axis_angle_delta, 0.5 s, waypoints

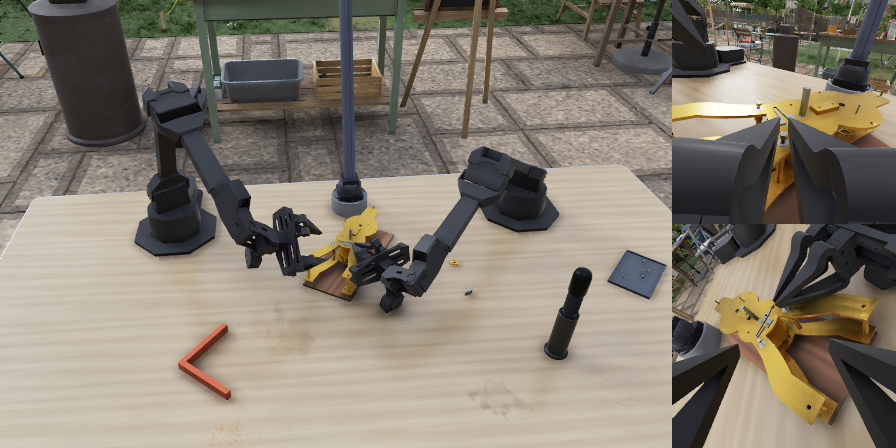R 304 -110 114, -37 75 -55, 89 11 -44, 66. L 282 -21 85, -87 -46 -20, -47 88 2, 6. Camera 1282 -183 918, -79 9 -60, 11 99 0

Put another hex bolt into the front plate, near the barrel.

right position: 0.0 0.0 0.0
left position: 0.0 0.1 -0.2; rotation: 0.81 -0.37 -0.46 0.2; gripper: 2.1
